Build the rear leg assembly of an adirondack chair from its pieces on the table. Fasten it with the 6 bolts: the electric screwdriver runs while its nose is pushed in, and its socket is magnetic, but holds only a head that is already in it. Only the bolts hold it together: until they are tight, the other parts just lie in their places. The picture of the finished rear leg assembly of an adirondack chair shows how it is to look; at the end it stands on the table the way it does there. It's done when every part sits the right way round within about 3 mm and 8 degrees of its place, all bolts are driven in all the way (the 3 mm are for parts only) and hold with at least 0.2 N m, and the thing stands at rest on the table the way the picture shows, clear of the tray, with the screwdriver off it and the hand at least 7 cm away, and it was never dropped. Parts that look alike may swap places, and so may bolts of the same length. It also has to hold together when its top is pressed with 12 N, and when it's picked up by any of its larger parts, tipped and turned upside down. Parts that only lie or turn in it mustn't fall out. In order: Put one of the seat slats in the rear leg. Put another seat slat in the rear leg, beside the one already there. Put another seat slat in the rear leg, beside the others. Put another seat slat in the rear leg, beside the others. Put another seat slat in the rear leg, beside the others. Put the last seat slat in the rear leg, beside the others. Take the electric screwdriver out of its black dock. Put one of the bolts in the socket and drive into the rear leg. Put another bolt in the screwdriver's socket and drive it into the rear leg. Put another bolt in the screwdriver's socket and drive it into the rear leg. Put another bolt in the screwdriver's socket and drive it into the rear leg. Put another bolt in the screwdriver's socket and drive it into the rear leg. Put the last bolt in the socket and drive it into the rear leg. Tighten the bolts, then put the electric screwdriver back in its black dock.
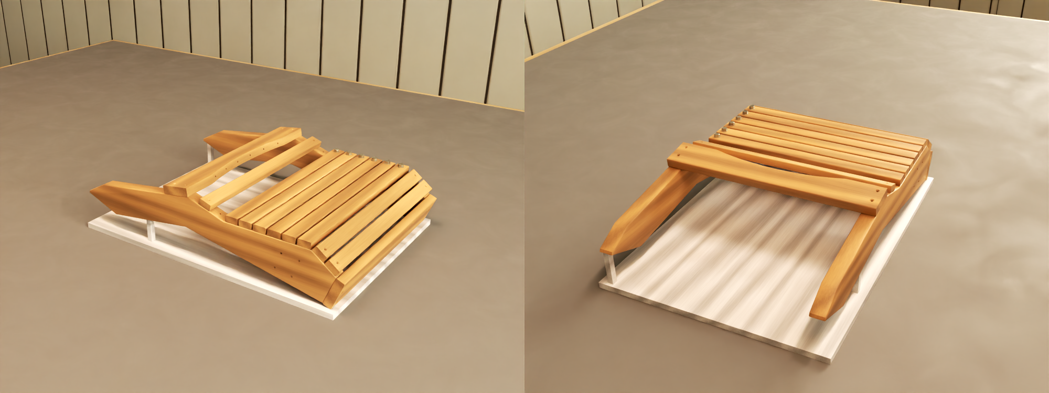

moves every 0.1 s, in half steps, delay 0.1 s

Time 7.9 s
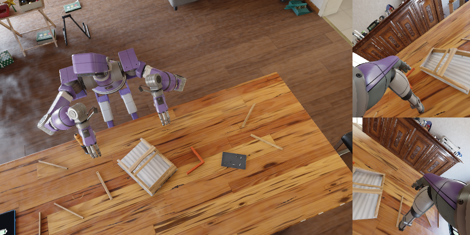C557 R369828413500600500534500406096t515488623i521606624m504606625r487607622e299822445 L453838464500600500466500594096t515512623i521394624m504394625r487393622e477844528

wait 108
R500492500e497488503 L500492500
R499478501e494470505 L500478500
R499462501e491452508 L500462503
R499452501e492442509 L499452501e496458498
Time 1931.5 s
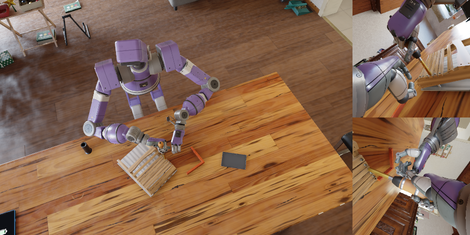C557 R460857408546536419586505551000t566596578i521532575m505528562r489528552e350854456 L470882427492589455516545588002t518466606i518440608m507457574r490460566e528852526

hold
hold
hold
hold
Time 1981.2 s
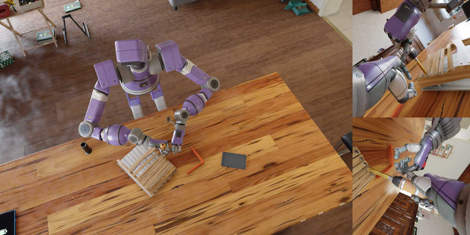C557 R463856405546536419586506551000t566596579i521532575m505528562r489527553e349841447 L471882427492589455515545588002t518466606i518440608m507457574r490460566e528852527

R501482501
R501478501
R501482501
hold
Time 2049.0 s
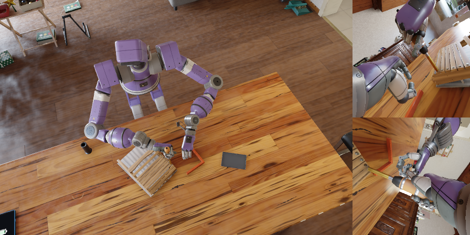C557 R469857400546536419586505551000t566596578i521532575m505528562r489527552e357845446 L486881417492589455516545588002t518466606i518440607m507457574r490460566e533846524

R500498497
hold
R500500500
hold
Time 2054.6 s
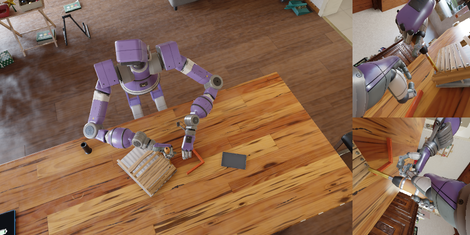C557 R469857399546536419586505551000t566596578i521532575m505528562r489527552e356843445 L486881417492589455516545588002t518466606i518440607m507457574r490460566e533845524

hold
hold
hold
hold
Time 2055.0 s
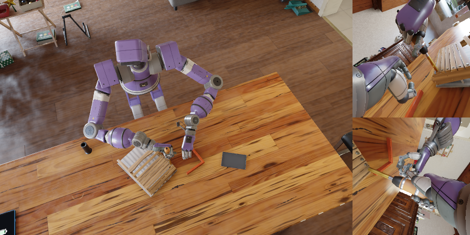C557 R469857399546536419586505551000t566596578i521532575m505528562r489527552e356843445 L486881417492589455516545588002t518466606i518440607m507457574r490460566e533845524

hold
hold
R500502500
R500506500
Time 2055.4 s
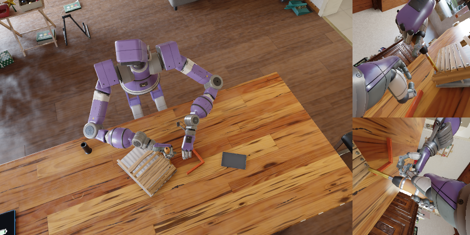C557 R469857399546536419586505551000t566596578i521532575m505528562r489527552e356843445 L486881417492589455516545588002t518466606i518440607m507457574r490460566e533845524

hold
R500508500
R500508497
hold
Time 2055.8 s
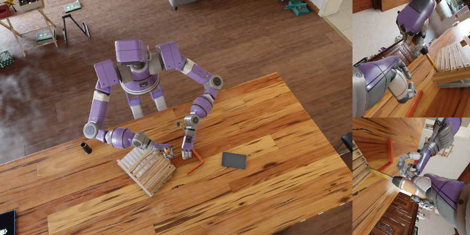C557 R469858399546536419586505551000t566596578i521532575m505528562r489527552e356843445 L486881417492589455516545588002t518466606i518440607m507457574r490460566e533845524

R500506500
R500508500
hold
hold
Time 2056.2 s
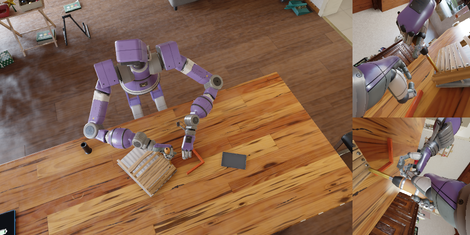C557 R469858399546536419586505551000t566596578i521532575m505528562r489527553e356843445 L485881417492589455516545588002t518466606i518440607m507457574r490460566e533845524

R500508497
hold
R499508499
R499508499
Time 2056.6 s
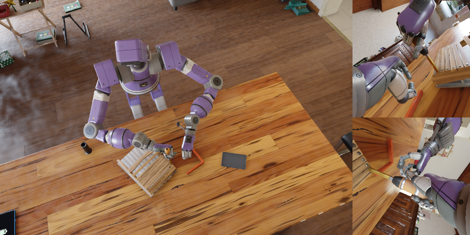C557 R469859399546537419586505551000t566596578i521532575m505528562r489527553e356843445 L485881417492589455516545588002t518466606i518440607m507457574r490460566e533845524

hold
R500510500
hold
hold
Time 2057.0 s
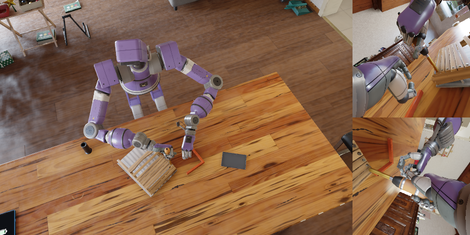C557 R469859399546537419586505551000t566596578i521532575m505528562r489527552e356843445 L485881417492589455516545588002t518466606i518440607m507457574r490460566e533845524

hold
hold
hold
hold
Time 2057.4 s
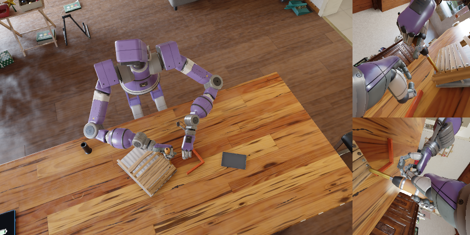C557 R469859399546537419586505551000t566596578i521532575m505528562r489527552e356843445 L485881417492589455516545588002t518466606i518440607m507457574r490460566e533845524

hold
hold
hold
Re495492497
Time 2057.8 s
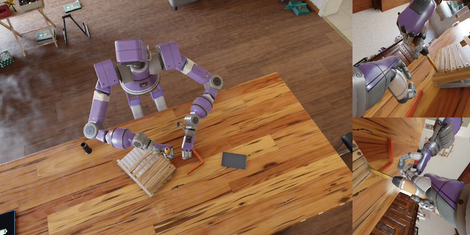C557 R469859399546537419586505551000t566596578i521532575m505528562r489527552e356843445 L485881417492589455516545588002t518466606i518440607m507457574r490460566e533845524

hold
hold
R499510499
hold
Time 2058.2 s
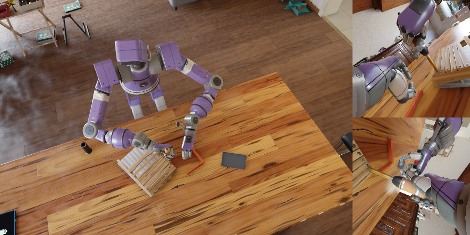C557 R469859399546537419586505551000t566596578i521532575m505528562r489527552e356842444 L485881417492589455516545588002t518466606i518440607m507457574r490460566e533845524

hold
hold
hold
hold
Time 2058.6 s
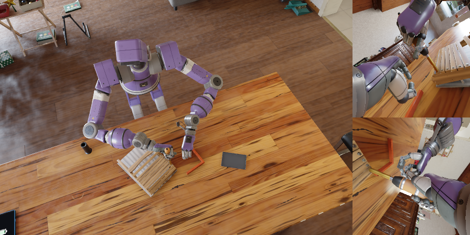C557 R469859399546537419586505551000t566596578i521532575m505528562r489527552e356842444 L485881417492589455516545588002t518466606i518440607m507457574r490460566e533845524

hold
hold
hold
hold
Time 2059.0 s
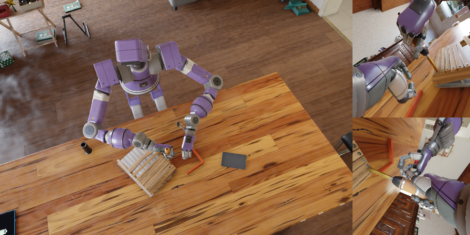C557 R469859399546537419586505551000t566596578i521532575m505528562r489527552e356842444 L485881417492589455516545588002t518466606i518440607m507457574r490460566e533845524

hold
hold
hold
hold
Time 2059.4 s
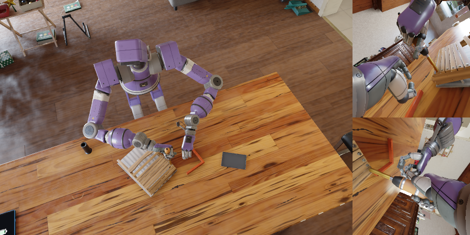C557 R469859399546537419586505551000t566596578i521532575m505528562r489527552e356842444 L485881417492589455516545588002t518466606i518440607m507457574r490460566e533845524

hold
hold
hold
hold
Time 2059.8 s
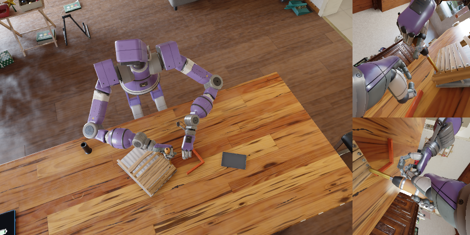C557 R469859399546537419586505551000t566596578i521532575m505528562r489527552e356842444 L485881417492589455516545588002t518466606i518440607m507457574r490460566e533845524

hold
hold
hold
hold
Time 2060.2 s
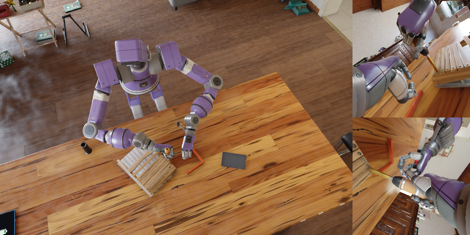C557 R469859399546537419586505551000t566596578i521532575m505528562r489527552e356842444 L485881417492589455516545588002t518466606i518440607m507457574r490460566e533845524

hold
hold
hold
hold
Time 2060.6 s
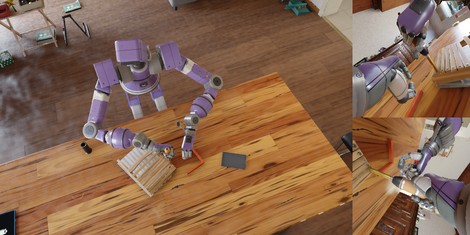C557 R469859399546537419586505551000t566596578i521532575m505528562r489527552e356842444 L485881417492589455516545588002t518466606i518440607m507457574r490460566e533845524

hold
hold
hold
hold
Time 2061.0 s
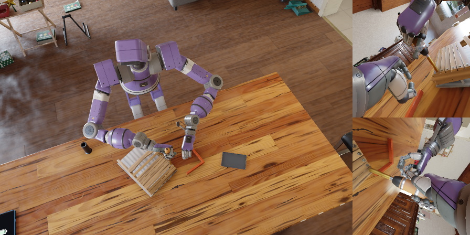C557 R469859399546537419586505551000t566596578i521532575m505528562r489527552e356842444 L485881417492589455516545588002t518466606i518440607m507457574r490460566e533845524

hold
hold
hold
hold
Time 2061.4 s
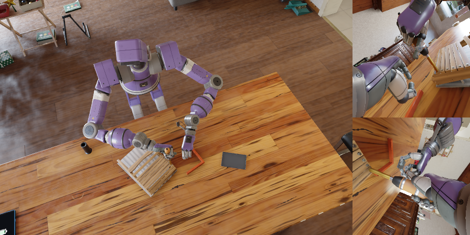C557 R469859399546537419586505551000t566596578i521532575m505528562r489527552e356842444 L485881417492589455516545588002t518466606i518440607m507457574r490460566e533845524

hold
hold
hold
hold
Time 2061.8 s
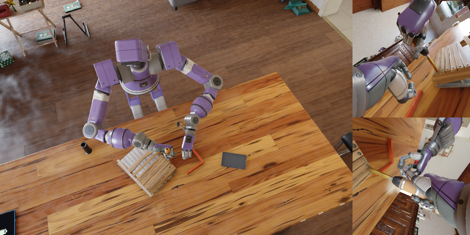C557 R469859399546537419586505551000t566596578i521532575m505528562r489527552e356842444 L485881417492589455516545588002t518466606i518440607m507457574r490460566e533845524

hold
hold
hold
hold
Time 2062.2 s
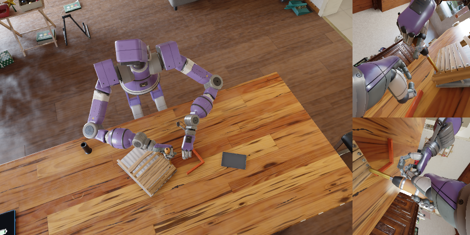C557 R469859399546537419586505551000t566596578i521532575m505528562r489527552e356842444 L485881417492589455516545588002t518466606i518440607m507457574r490460566e533845524

hold
hold
hold
R499504499
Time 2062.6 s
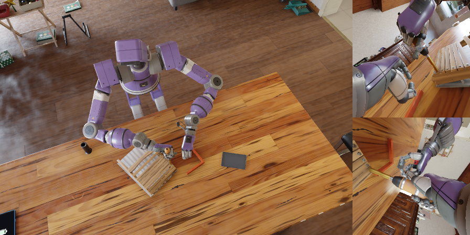C557 R469859399546537419586505551000t566596578i521532575m505528562r489527552e356842444 L485881417492589455516545588002t518466606i518440607m507457574r490460566e533845524

R499500501
R499498501
R499498501
R499496501
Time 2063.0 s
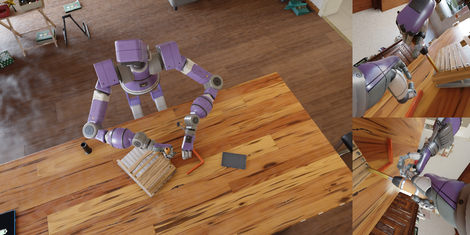C557 R469858399546537419586505551000t566596578i521532575m505528562r489527552e356841444 L485881417492589455516545588002t518466606i518440607m507457574r490460566e533845524

R499494501499500499500
R499492501
R499490501
R500490500
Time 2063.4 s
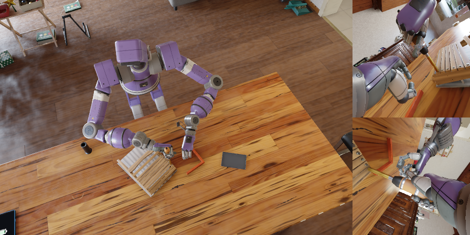C557 R469857400546535419586505551000t566596578i521532575m505528562r489527552e355842445 L486881417492589455516545588002t518466606i518440607m507457574r490460566e533845524

hold
hold
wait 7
R499494501
R499486501
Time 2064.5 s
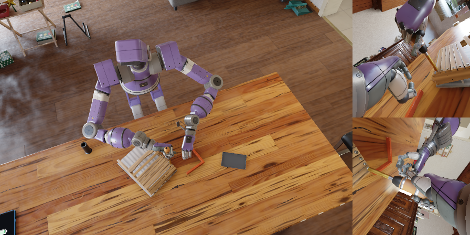C557 R469857399546535419586505551000t566596578i521532575m505528562r489527552e355841444 L486881417492589455516545588002t518466606i518440607m507457574r490460566e533845524

R500480500
R501478501
R501482501
hold
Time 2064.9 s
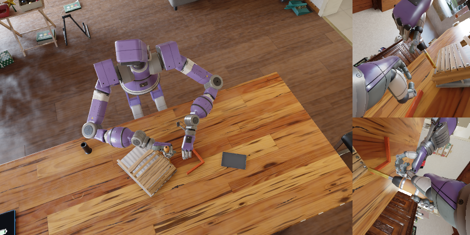C557 R469853400546535419586505551000t566596578i521532575m505528562r489527552e355840443 L486881417492589455516545588002t518466606i518440607m507457574r490460566e533845524

hold
hold
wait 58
R500498500e503508503
Re509528513
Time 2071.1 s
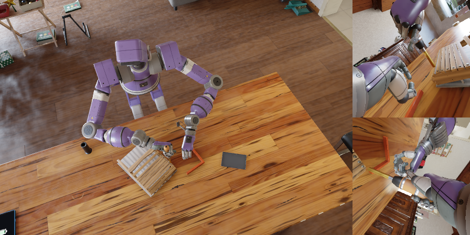C557 R469852400546535419586505551000t566596578i521532575m505528562r489527552e355840443 L486881417492589455516545588002t518466606i518440607m507457574r490460566e533845524

Re514544522
Re521552527
Re524552530
Re529552533
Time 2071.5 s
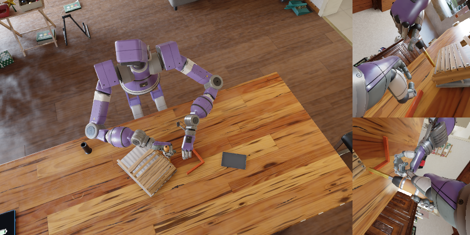C557 R469852399546535419586505551000t566596578i521532575m505528562r489527552e358847447 L486882417492589455516545588002t518466606i518440607m507457574r490460566e533846524

hold
Re511518512
hold
hold
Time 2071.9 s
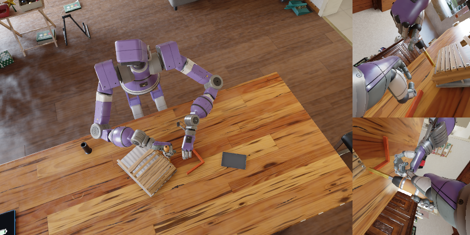C557 R469852399546535419586505551000t566596578i521532575m505528562r489527552e362855452 L486882417492589455516545588002t518466606i518440607m507457574r490460566e533846524

hold
hold
hold
Le490518506
Le478536511
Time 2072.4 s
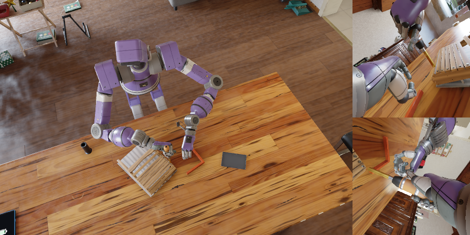C557 R469852399546535419586505551000t566596578i521532575m505528562r489527552e362855452 L486881417492589455516545588002t518466606i518440607m507457574r490460566e532847524

Le471544515
Le465546515
Le459548515
Le458548513
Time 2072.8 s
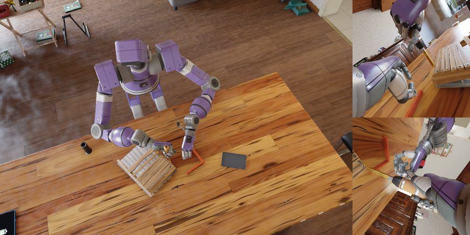C557 R469852399546535419586505551000t566596578i521532575m505528562r489527552e362855452 L485881417492589455516545588002t518466606i518440607m507457574r490460566e528853527

hold
hold
Le493504501
hold
